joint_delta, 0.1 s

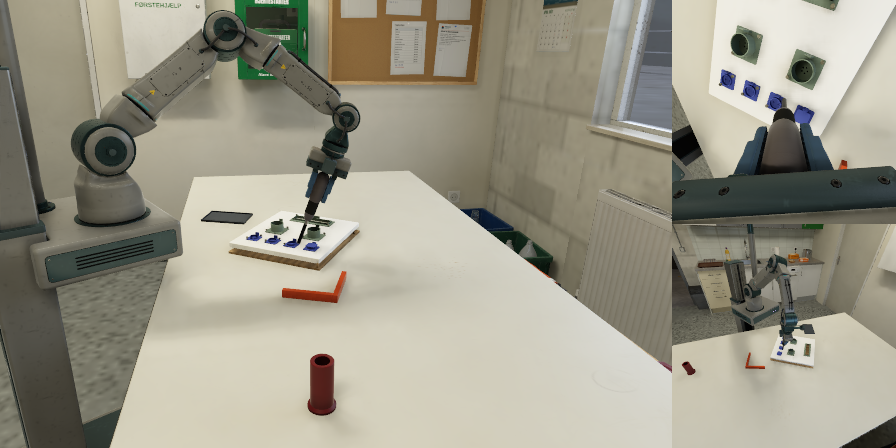R joints 1 47 -28 88 25 72 -91, 542 -152 174, -27 20 -94, 75 -56 -34, 34. Torso joints 546. Base. Camera -253 -1186 569, 60 72 -34, 77 -64 2

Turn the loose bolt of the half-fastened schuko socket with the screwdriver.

R521535510444501553504490 B500500500
